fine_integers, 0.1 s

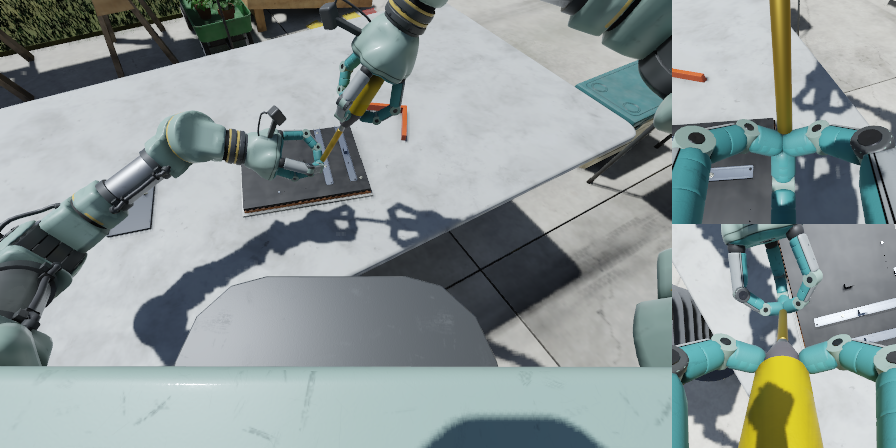R 507 -22 1028, -6 42 -90, 82 -49 -28, 28, tips 0 -23 131, 18 10 131, -19 10 132. L 501 30 915, 15 -90 -42, -85 -33 41, 0, tips 0 7 133, 7 -5 133, -6 -4 133. Base. Head 0 59. Camera 95 1 1353, 52 0 -86, 0 -100 0
50739,-2241,102771,-23978,-12812,-2109,2779,0,-2330,13127,1798,990,13149,-1929,1028,13176,50052,2961,91509,18710,-9426,7946,0,0,691,13289,695,-455,13300,-608,-403,13337,0,0,0,10,10212

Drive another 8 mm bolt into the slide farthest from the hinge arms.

50957,-2303,102744,-26219,-6659,-560,1276,-100,-245,11736,-290,-172,11514,679,-771,10675,50071,2904,91667,18707,-9424,7948,11,0,301,13010,121,-44,12914,-25,-17,12864,8,11,-3,22,10212
